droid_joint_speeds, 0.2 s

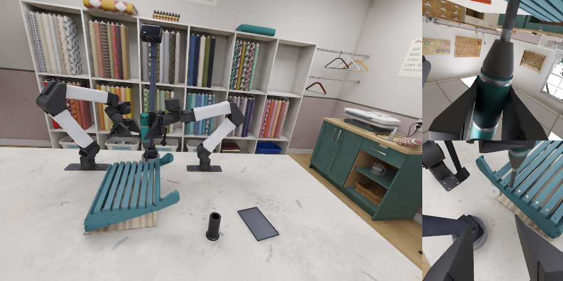R joints 139 -28 131 74 142 -101, 40 -71 196, 49 61 -62, 82 -56 10, 62. L joints 90 -37 144 -8 133 6, 170 -5 227, 67 -73 -11, 73 68 0, 37. Camera 990 135 556, -91 18 -37, 15 98 11

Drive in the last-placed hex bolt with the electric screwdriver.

[0.00, 0.00, 0.00, 0.00, 0.00, 0.00, 0.17, 0.00, 0.00, 0.00, 0.00, 0.00, 0.00, 0.64]
